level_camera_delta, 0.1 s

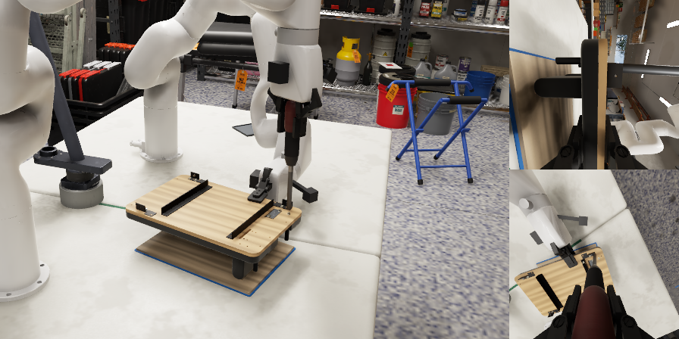R 89 327 972, 1 100 -6, 66 -5 -75, 34. L 35 525 1013, -39 4 -92, -2 -100 -3, 23. Camera 610, 2 40 91, 100 -5 0

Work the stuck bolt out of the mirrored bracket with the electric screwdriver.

R498503497501488500466 L500500499502500499477
